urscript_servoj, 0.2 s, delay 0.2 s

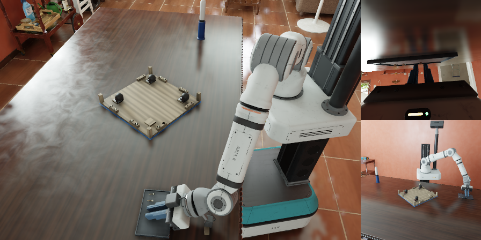R joints -51 61 87 -92 53 -38, 623 405 22, 83 -24 -50, 28 96 0, 13. Torso joints 455. Base. Camera 612 829 776, -13 -72 -68, -99 17 0
servoj([-0.8820, 1.0588, 1.5244, -1.5978, 0.9221, -0.6623])
rq_move(224)
set_torso([0.455])
set_base([0.000, 0.000, 0.0000])

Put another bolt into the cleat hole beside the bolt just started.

servoj([-0.8818, 1.0645, 1.5229, -1.6021, 0.9218, -0.6564])
set_base([0.000, 0.000, -0.0004])
